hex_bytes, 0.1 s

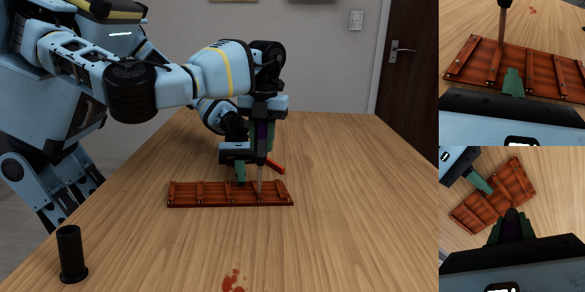R 104 283 841, 1 100 1, 95 -1 -32, 30. L 64 408 913, 6 50 -86, -100 1 -7, 0. Base. Camera 431, 0 32 95, 100 -1 0

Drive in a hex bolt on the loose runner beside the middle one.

7FF800804800800800FFF800800800800800800FFC800800800
